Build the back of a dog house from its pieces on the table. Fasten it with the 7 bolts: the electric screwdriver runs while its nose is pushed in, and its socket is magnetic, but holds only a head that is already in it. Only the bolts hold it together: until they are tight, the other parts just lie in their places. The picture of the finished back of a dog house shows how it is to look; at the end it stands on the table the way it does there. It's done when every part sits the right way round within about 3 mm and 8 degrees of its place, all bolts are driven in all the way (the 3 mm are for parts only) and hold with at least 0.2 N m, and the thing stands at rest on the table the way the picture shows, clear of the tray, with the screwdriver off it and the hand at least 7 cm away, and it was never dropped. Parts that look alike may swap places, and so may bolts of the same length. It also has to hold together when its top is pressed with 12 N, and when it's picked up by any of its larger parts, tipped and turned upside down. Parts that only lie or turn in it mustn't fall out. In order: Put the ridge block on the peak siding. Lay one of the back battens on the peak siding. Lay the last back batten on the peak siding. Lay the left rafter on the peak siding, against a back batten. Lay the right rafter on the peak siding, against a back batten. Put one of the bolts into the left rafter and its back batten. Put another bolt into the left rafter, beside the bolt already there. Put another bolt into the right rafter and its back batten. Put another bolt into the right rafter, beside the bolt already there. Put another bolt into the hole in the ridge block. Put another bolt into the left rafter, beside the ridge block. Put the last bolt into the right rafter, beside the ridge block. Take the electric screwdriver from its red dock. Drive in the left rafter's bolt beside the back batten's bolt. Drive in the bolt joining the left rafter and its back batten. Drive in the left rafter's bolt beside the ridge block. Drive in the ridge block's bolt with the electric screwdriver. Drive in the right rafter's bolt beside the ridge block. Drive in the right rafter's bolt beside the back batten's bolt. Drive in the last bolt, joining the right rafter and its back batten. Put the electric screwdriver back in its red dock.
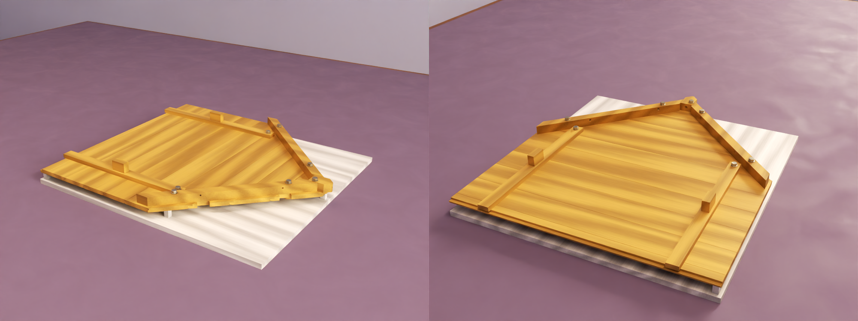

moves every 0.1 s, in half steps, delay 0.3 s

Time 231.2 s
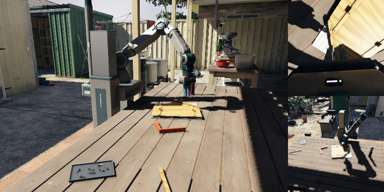C515 R562589596498600505421502438019e532482661

B444500500
B439500500
B435500500
B432500500
B429500500
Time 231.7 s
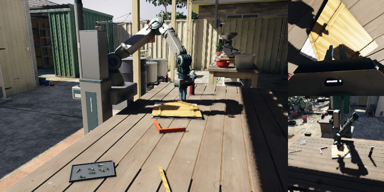C515 R551589572498600505422502438019e522482639

B427500500
B427500500
B428500500
B430500500
B432500501
